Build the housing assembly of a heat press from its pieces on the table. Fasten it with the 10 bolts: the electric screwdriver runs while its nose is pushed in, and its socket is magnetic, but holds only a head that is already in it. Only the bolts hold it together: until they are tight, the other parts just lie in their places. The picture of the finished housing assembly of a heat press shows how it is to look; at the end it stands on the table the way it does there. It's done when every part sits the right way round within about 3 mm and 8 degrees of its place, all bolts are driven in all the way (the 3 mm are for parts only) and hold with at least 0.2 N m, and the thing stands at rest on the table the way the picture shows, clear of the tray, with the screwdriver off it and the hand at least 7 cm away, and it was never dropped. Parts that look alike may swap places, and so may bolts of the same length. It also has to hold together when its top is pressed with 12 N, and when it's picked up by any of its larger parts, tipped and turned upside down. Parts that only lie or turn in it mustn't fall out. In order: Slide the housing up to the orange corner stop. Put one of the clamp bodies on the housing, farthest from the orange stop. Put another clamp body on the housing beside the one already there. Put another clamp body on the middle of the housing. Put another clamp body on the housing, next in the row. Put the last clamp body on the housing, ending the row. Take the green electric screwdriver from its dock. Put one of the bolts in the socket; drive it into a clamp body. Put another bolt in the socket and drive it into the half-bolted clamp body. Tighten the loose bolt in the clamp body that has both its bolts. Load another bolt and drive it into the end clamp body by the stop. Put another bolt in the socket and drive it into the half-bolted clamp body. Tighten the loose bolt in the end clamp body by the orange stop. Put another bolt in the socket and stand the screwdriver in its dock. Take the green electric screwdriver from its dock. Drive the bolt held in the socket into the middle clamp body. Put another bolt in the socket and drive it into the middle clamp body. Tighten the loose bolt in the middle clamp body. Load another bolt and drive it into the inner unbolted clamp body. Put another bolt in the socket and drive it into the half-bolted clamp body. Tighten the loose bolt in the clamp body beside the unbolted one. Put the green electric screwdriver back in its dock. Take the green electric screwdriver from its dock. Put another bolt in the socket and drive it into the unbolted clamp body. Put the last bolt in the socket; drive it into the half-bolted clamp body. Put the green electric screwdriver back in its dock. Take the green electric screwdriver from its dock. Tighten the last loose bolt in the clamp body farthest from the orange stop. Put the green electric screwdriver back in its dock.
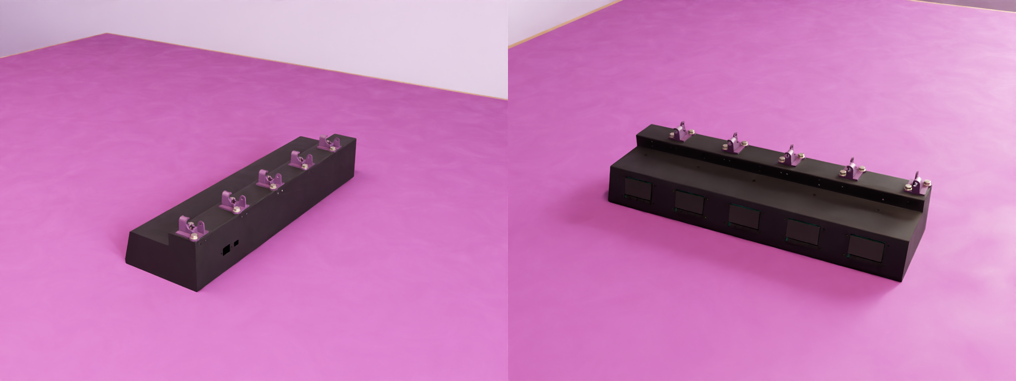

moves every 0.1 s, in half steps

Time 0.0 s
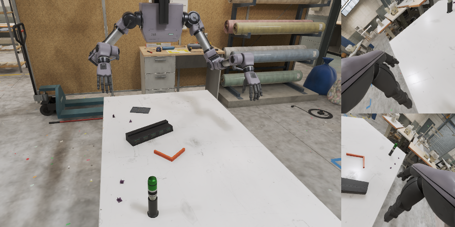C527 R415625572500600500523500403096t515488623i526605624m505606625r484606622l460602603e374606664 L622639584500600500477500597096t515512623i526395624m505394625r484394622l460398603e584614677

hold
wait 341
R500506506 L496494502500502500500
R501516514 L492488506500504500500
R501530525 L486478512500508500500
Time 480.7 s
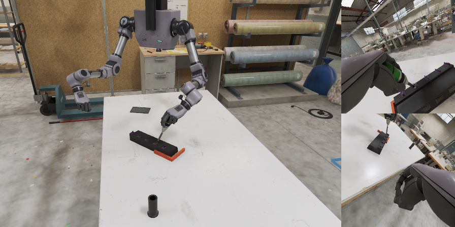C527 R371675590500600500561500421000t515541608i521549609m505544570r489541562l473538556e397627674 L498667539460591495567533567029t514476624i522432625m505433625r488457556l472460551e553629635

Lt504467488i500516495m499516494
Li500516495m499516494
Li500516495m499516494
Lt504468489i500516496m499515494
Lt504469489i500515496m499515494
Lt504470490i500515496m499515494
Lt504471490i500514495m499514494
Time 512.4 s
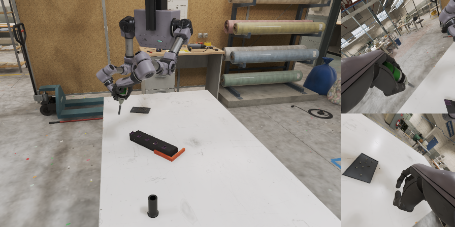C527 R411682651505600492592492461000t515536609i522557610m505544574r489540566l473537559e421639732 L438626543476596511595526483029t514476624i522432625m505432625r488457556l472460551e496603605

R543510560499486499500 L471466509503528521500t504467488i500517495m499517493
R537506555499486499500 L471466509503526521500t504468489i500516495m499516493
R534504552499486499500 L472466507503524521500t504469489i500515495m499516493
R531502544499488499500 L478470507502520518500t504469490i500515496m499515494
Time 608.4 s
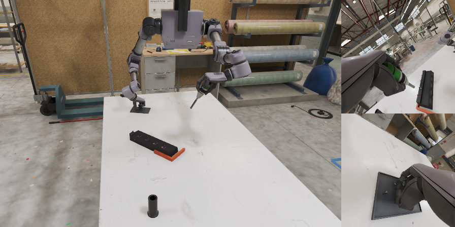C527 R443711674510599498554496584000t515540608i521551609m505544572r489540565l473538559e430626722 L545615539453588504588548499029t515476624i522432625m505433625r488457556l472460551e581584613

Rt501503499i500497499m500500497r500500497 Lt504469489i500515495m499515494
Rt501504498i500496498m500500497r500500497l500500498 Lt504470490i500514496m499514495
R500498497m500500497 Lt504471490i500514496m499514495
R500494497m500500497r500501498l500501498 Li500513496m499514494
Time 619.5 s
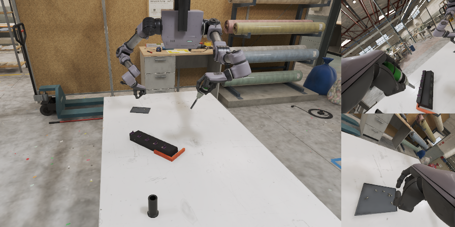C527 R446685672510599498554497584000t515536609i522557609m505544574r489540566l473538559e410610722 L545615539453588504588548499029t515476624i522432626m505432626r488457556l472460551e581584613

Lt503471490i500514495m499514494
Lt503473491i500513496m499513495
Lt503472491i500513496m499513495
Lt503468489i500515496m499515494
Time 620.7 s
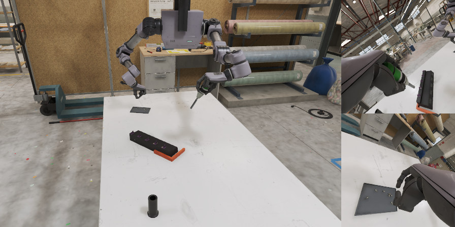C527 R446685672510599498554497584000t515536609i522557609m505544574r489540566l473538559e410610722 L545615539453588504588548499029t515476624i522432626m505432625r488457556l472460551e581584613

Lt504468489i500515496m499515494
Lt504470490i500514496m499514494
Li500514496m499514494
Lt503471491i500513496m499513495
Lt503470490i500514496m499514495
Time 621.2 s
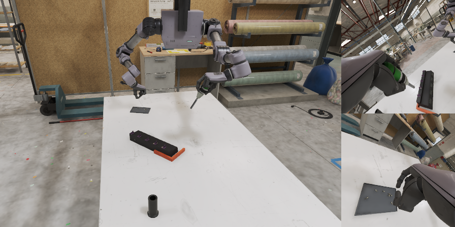C527 R446685672510599498554497584000t515536609i522557609m505544574r489540566l473538559e410610722 L545615539453588504588548499029t515476624i522432626m505433625r488457556l472460551e581584613

Li500514496m499514495
Lt503469489i500514496m499514494
Li500514496m499514494
Li500514496m499514494
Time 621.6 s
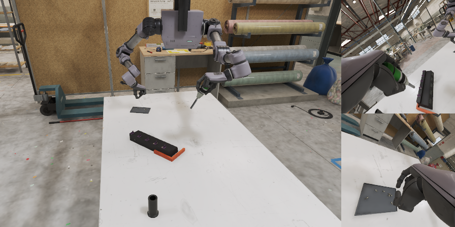C527 R446685672510599498554497584000t515536609i522557609m505544574r489540566l473538559e410610722 L545615539453588504588548499029t514476624i522432625m505433625r488457556l472460551e581584613

Lt504468489i500514496m499515494
Li500515496m499515494
Li500515496m499515494
Li500514496m499515494
Li500514496m499514494
Lt504469489i500514496m499514494
Li500514495m499514494
Li500514496m499514495
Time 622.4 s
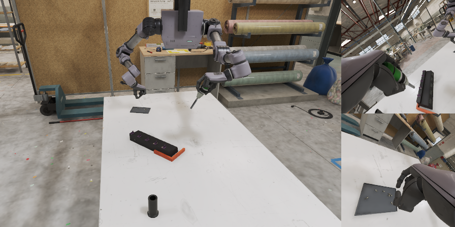C527 R446685672510599498554497584000t515536609i522557609m505544574r489540566l473538559e410610722 L545615539453588504588548499029t514476624i522432625m505433625r488457556l472460551e581584613

Li500514496m499514494
Lt504466487i500516495m499516493
Li500516495m499516493
Li500516495m499516493
Li500516495m499516493
Li500516495m499516493
Li500516495m499516493
Li500516495m499516493
Lt504468489i500515496m499515494
R496500499500498500500 Lt504469489i500515496m499515494
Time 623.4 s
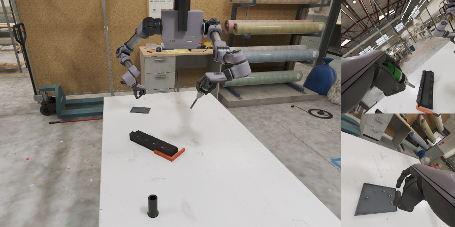C527 R445685672510599498554497584000t515536609i522557609m505544574r489540566l473538559e410610722 L545615539453588504588548499029t515476624i522432625m505433625r488457556l472460551e581584613

R490500496500494500500 Lt504470490i500514496m499514494
R481500497500488500500 Lt503471490i500514496m499514494
R474500496500482500500 Lt503472491i500513496m499513495
R469500496500478500500 Li500513496m499513495
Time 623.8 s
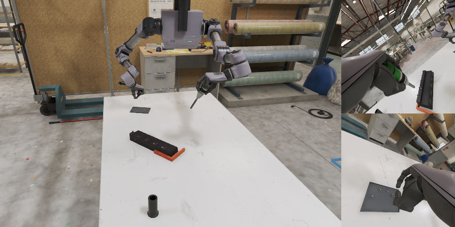C527 R441685671511599499545496589000t515536609i522557609m505544574r489540566l473538559e408610720 L545615539453588504588548499029t515476624i522432625m505433625r488457556l472460551e581584613

R470500497500476500500 Li500513496m499513495
R476500497500480500500 Li500513497m499513495
R483500498500488500500 Lt503470490i500513496m499513494
R490500499501494501500 Lt503467488i500515496m499515494
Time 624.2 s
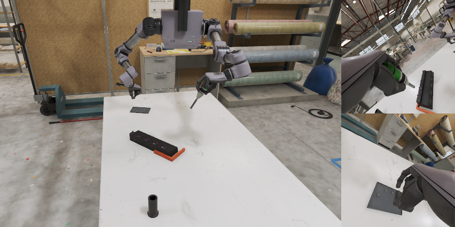C527 R436685671511599500534496594000t515536609i522557609m505544574r489540566l473538559e407610718 L545615539453588504588548499029t515476624i522432625m505433625r488457556l472460551e581584613

Li500516496m499516494
Lt504465487i500516495m499516493
Lt504466487i500516495m499516493
Lt504468488i500515495m499516493
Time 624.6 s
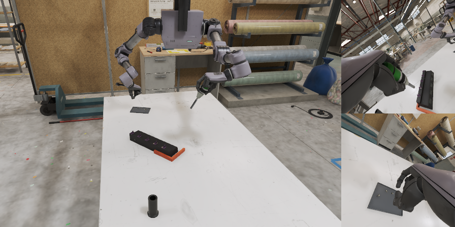C527 R436685671510599501533496594000t515536609i522557609m505544574r489540566l473538559e408610718 L545615539453588504588548499029t514476624i522432625m505433625r488457556l472460551e581584613

Lt504468489i500515496m499515494
Li500515496m499515494
Lt504467488i500515496m499515494
Lt504469489i500514496m499515494
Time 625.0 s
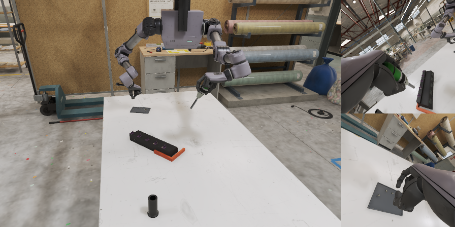C527 R436685671510599501533496594000t515536609i522557609m505544574r489540566l473538559e408611718 L545615539453588504588548499029t514476624i522432626m505432625r488457556l472460551e581584613

Lt504471490i500514496m499514494
Li500513496m499513495
Lt503472491i500513496m499513495
Li500513496m499513495
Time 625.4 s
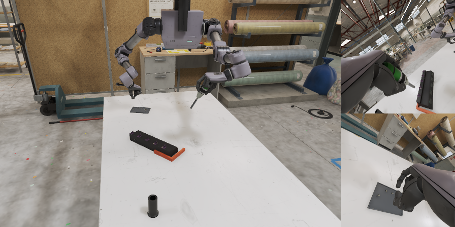C527 R436685671510599501533496594000t515536609i522557609m505544574r489540566l473538559e408611718 L545615539453588504588548499029t515476624i522432625m505433625r488457556l472460551e581584613

Lt503471491i500513497m499513495
Lt503471490i500513496m499513494
Li500513496m499513495
Lt503470490i500514496m499514495
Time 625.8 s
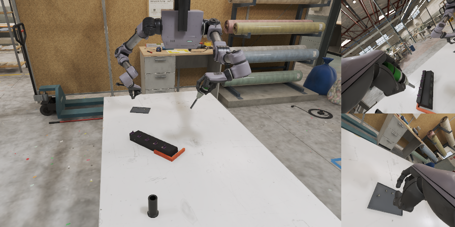C527 R436685671510599501533496594000t515536609i522557609m505544574r489540566l473538559e408611718 L545615539453588504588548499029t515476624i522432625m505432625r488457556l472460551e581584613

R499506499 Lt504465487i500516495m499516493
R499516499 Lt504463485i500518494m499518492
R500530500497500500500 Li500518495
R503546500 Li500517495m499517493
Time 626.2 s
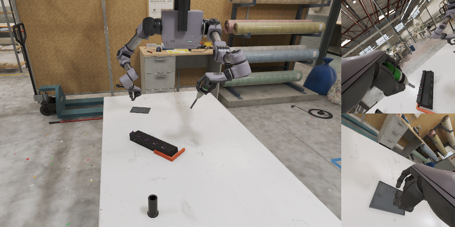C527 R436690671511599500533497594000t515536609i522557609m505544574r489540566l473538559e411614719 L545615539453588504588548499029t514476624i522432625m505432625r488457556l472460551e581584613

R501556501 Li500517495
R500562503 Lt504465487i500517495m499517493
R497552503 Lt504467488i500516495m499516493
R499536501 Lt504469489i500515496m499515494
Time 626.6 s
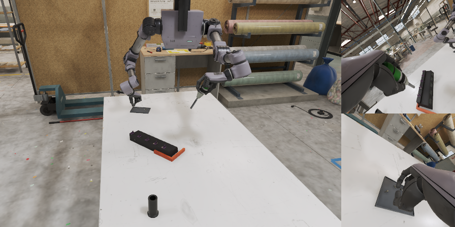C527 R436701671511599500533497594000t515536609i522557609m505544574r489540566l473538559e423622720 L545615539453588504588547499029t514476624i522432625m505432625r488457556l472460551e581584613

R500520500 Lt504471490i500514496m499514494
Lt503472491i500513496m499513495
Lt503473491i500513496m499513495
R500500500 Lt503474492i500513497m499513495
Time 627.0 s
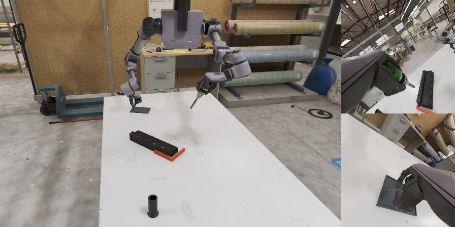C527 R436703671511599499533497594000t515536609i522557609m505544574r489540566l473538559e426624720 L545615539453588504588548499029t515476624i522432625m505432625r488457556l472460551e581584613

Li500512497m499512495
Lt503470490i500514496m499514494
Lt503469489i500515496m499515494
Lt504467488i500516495m499516494
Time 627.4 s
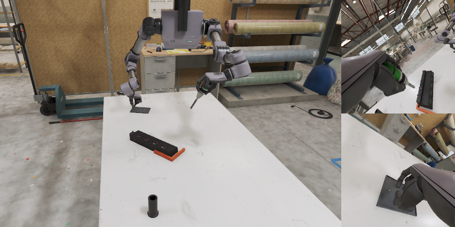C527 R436703671510599499533497594000t515536609i522557609m505544574r489540566l473538559e426624720 L545615539453588504588548499029t515476624i522432625m505432625r488457556l472460551e581584613

Lt504466487i500516495m499516493
Li500516495m499516493
Li500516495m499516493
Li500516495m499516493
Lt504465487i500517495m499517493
Lt504466487i500517495
Li500516495m499516493
Lt504468489i500515496m499515494
R499502499 Lt503470490i500514496
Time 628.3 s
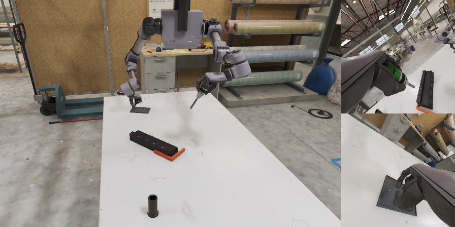C527 R436703671510599499533497594000t515536609i522557609m505544574r489540566l473538559e426624720 L545615539453588504588548499029t515476624i522432625m505432625r488457556l472460551e581584613

R494508500 Lt503471490i500514496m499514494
R490514502 Li500514496m499514495
R486520504 Lt503472491i500513496m499513495
R486522504 Lt503471491i500513496m499513495
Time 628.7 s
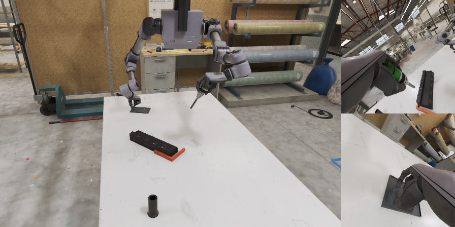C527 R433707672510599500533497594000t515536609i522557609m505544574r489540566l473538559e426624719 L545615539453588504588548499029t515476624i522432625m505432626r488457556l472460551e581584613

R492522503 Li500513497m499514495
R497518500 Li500513496m499514494
R500512497 Lt503471490i500513496m499514494
R500506497 Li500513496m499513494
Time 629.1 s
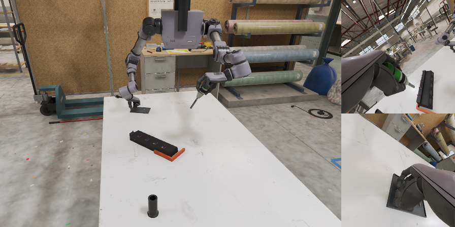C527 R433710672511599499533497594000t515536609i522557609m505544574r489540566l473538559e427626718 L545615539453588504588547499029t515476624i522432625m505433625r488457556l472460551e581584613

Lt504468489i500514496m499515494
Lt504464486i500517495m499517493
Lt505462485i500518495m499518493
Li500518495m499518493
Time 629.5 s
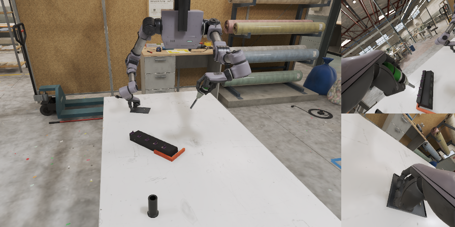C527 R433710672510599499533497594000t515536609i522557609m505544574r489540566l473538559e428626718 L545615539453588504588548499029t515476624i522432625m505432625r488457556l472460551e581584613

Lt505463485i500518494
Lt504465487i500517495m499517493
Lt504469489i500515496m499515494
Lt503471490i500514496m499514494
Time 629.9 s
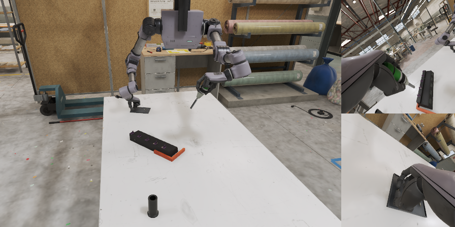C527 R433710672510599499533497594000t515536609i522557609m505544574r489540566l473538559e428626718 L545615539453588504588548499029t515476624i522432626m505432626r488457556l472460551e581584613

R500502500 Lt503473491i500513496m499513495
Lt503474492i500512496m499512495
R501502499 Lt503475493i500512497m499512496
Lt503473492i500512497m499512495
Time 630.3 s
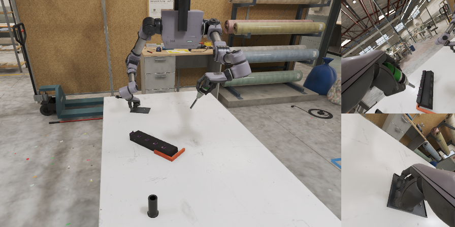C527 R433711672510599499533497594000t515536609i522557609m505544574r489540566l473538559e428626718 L545615539453588504588548499030t515477625i522432625m505432626r488457556l472460551e581584613

R499502499 Lt503471491i500513497m499513495
R499502499 Lt503471490i500513496m499513495
Lt504468489i500515496m499515494
R503502500 Lt504466487i500516495m499516493
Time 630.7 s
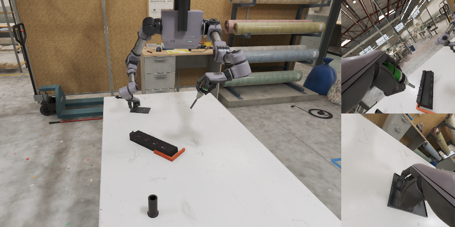C527 R433711672510599499533497594000t515536609i522557609m505544574r489540566l473538559e428626718 L545615539453588504588548499029t515476624i522432625m505432626r488457556l472460551e581584613

Lt504465486i500517495m499517493
R500504500 Li500517495m499517493
R500504500 Li500517495m499517493
R500500500 Lt504465487i500517495m499517493
Rt500499501 Lt504466487i500517495m499517493
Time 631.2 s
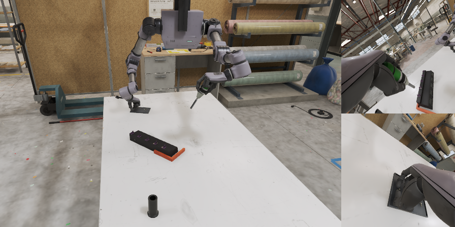C527 R433711672510599499533497594000t515536608i522557609m505544574r489540566l473538559e428626718 L545615539453588504588548499029t515476624i522432625m505432626r488457556l472460551e581584613

Li500517495m499517493
Li500517495m499517493
Li500517495m499517493
Li500517495m499517493
Rt500499500 Lt504467488i500516495m499516493
Lt504470490i500514496m499514494
Lt503472491i500513496m499513495
R501500499 Lt503473491i500513496m499513495
Lt503474492i500512497m499512495
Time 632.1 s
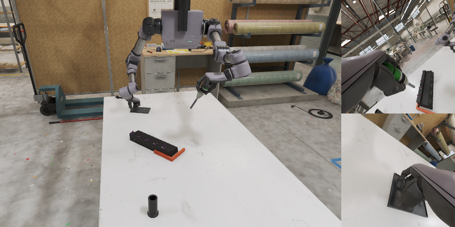C527 R433711672510599499533497594000t515536608i522557609m505544574r489540566l473538559e428626718 L545615539453588504588548499029t515476624i522432625m505432626r488457556l472460551e581584613

Rt500503500i499497500 Li500512497m499512495
Rt500505500i499495500 Lt503471491i500513497m499513495
Lt503470490i500514496m499514495
Rt500504500i499495500 Lt503467488i500516495m499515494
